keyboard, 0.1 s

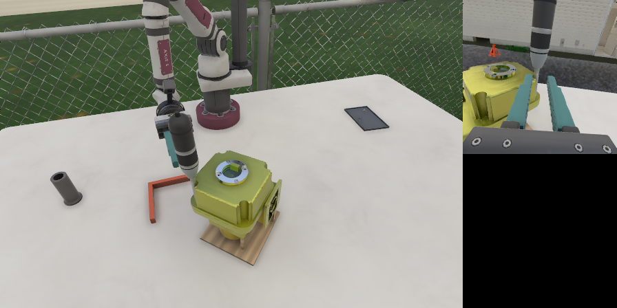R -109 346 390, 31 7 -95, -95 0 -31, 24. Camera 561, -2 65 76, 100 4 0

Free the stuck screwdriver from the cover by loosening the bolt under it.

> d2 s4
